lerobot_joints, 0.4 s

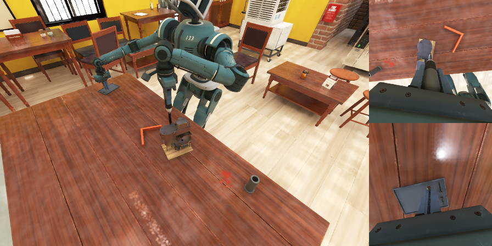R joints 49 53 -49 59 -112 83 -108, 505 -489 41, 0 2 -100, 96 29 1, 3. L joints 92 54 -70 99 -86 111 26, 458 284 329, 0 1 -100, -34 -94 -1, 30. Torso joints 400. Base. Camera 802 780 766, -48 -53 -70, -75 66 1
{"right_j1.pos": 48.9, "right_j2.pos": 53.1, "right_j3.pos": -49.2, "right_j4.pos": 58.6, "right_j5.pos": -111.7, "right_j6.pos": 82.8, "right_j7.pos": -108.3, "right_grip.pos": 3, "left_j1.pos": 92.0, "left_j2.pos": 53.8, "left_j3.pos": -70.2, "left_j4.pos": 98.5, "left_j5.pos": -86.0, "left_j6.pos": 111.0, "left_j7.pos": 25.8, "left_grip.pos": 28, "t1.pos": 399.8, "forward.pos": 0.0, "left.pos": 0.0, "turn_left.pos": 0.0}

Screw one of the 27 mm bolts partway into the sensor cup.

{"right_j1.pos": 45.0, "right_j2.pos": 57.4, "right_j3.pos": -44.2, "right_j4.pos": 72.8, "right_j5.pos": -100.9, "right_j6.pos": 87.7, "right_j7.pos": -98.4, "right_grip.pos": 0, "left_j1.pos": 106.1, "left_j2.pos": 50.4, "left_j3.pos": -79.7, "left_j4.pos": 96.3, "left_j5.pos": -77.2, "left_j6.pos": 111.2, "left_j7.pos": 36.1, "left_grip.pos": 0, "t1.pos": 400.0, "forward.pos": 0.0, "left.pos": -0.2, "turn_left.pos": 0.0}
